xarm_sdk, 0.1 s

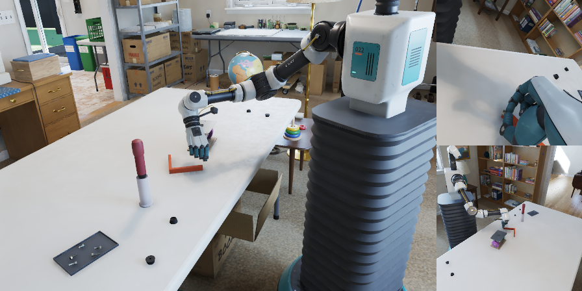R 389 -447 34, 1 1 -100, 28 96 1, 0, tips 19 38 106, 20 52 108, 7 45 63, -10 43 56, -22 42 51. Base. Camera 1040 605 682, -51 -74 -43, -81 58 -4
arm.set_servo_cartesian([389.2, -447.2, 33.9, 179.3, 0.1, 163.8])
arm.set_gripper_position(0)
arm.move_thumb(19.1, 38.3, 106.3)
arm.move_index(19.6, 51.5, 108.2)
arm.move_middle(6.7, 44.6, 63.0)
arm.move_ring(-10.0, 43.2, 55.6)
arm.move_little(-21.6, 41.6, 51.2)
base.move(0.0, 0.0, 0.0)

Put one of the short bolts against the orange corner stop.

arm.set_servo_cartesian([385.2, -446.1, 16.2, 179.4, 0.1, 163.7])
arm.set_gripper_position(3)
arm.move_thumb(19.4, 43.2, 103.4)
arm.move_index(20.2, 47.1, 105.5)
arm.move_middle(6.7, 44.4, 62.7)
arm.move_ring(-10.2, 43.5, 55.3)
arm.move_little(-21.2, 41.6, 51.2)
base.move(-0.2, -0.1, 0.0)
